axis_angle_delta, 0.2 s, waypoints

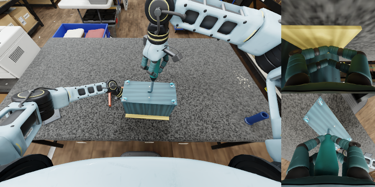R 439 -52 1107, 1 -2 -100, -70 71 -3, 11, tips 19 -14 129, 19 13 129, -19 8 128, -19 -8 128. L 463 21 780, -4 -67 -74, 100 -7 0, 0, tips 19 6 108, 19 -5 108, -19 -6 108, -19 6 108. Base. Head 0 58. Camera 124 0 1438, 53 0 -85, 0 -100 0

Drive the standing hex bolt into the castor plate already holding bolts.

right position: 0.0 0.0 0.4; gripper: 0.0; thumb: -0.3 2.3 -1.2; index: 0.7 -3.7 -3.0; middle: 0.8 -2.4 -1.5; ring: 0.8 2.5 -1.6
left position: 0.0 0.0 0.0; rotation: 0.97 -0.25 0.05 0.1; thumb: 0.0 -0.2 -0.2; index: 0.0 0.4 -0.2; middle: 0.0 0.4 -0.3; ring: 0.0 -0.5 -0.3
base: 0.0 0.0 0.0
